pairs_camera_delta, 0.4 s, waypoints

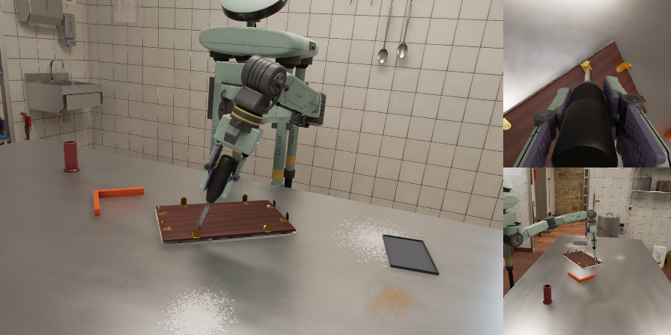R -74 38 794, -40 89 24, -90 -43 9, 34. Base. Camera 403, 8 -95 -29

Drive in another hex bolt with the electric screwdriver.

position x=+6 y=+2 z=+1 rotation rx=-7.6 ry=+14.8 rz=+6.8 grip=-33 | base forward=+0 left=-1 turn_left=+0.0
